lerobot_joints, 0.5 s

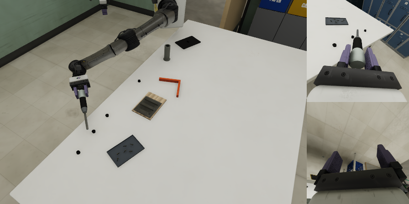R joints 61 44 -49 111 76 -115 57, 489 -246 87, 0 0 -100, 0 -100 0, 94. L joints 88 45 -119 35 36 -82 -73, 597 745 100, -15 96 -22, 99 15 0, 38. Torso joints 154. Base. Camera 340 1532 865, -10 -66 -74, -99 15 0
{"right_j1.pos": 60.8, "right_j2.pos": 43.9, "right_j3.pos": -49.1, "right_j4.pos": 111.0, "right_j5.pos": 76.2, "right_j6.pos": -114.9, "right_j7.pos": 56.6, "right_grip.pos": 100, "left_j1.pos": 88.1, "left_j2.pos": 44.7, "left_j3.pos": -119.2, "left_j4.pos": 34.9, "left_j5.pos": 35.7, "left_j6.pos": -81.7, "left_j7.pos": -73.4, "left_grip.pos": 40, "t1.pos": 154.4, "forward.pos": 0.0, "left.pos": 0.0, "turn_left.pos": 0.0}

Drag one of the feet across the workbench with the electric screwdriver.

{"right_j1.pos": 60.8, "right_j2.pos": 43.8, "right_j3.pos": -49.2, "right_j4.pos": 111.0, "right_j5.pos": 76.2, "right_j6.pos": -114.8, "right_j7.pos": 56.5, "right_grip.pos": 100, "left_j1.pos": 87.1, "left_j2.pos": 44.3, "left_j3.pos": -119.0, "left_j4.pos": 34.0, "left_j5.pos": 35.6, "left_j6.pos": -81.2, "left_j7.pos": -72.9, "left_grip.pos": 1, "t1.pos": 154.6, "forward.pos": 0.0, "left.pos": 0.0, "turn_left.pos": 0.0}
